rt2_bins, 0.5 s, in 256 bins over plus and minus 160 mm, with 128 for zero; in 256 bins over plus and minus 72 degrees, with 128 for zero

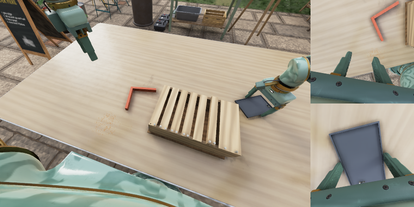R 612 -341 15, 0 -1 -100, 85 52 -1, 96. L 452 330 245, -1 0 -100, -50 -86 1, 49. Base. Head 18 57. Camera 196 22 461, 52 17 -84, 31 -95 0

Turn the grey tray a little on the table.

0 128 128 133 128 128 150 56 128 128 128 128 128 128 142 128 128 128 128 128
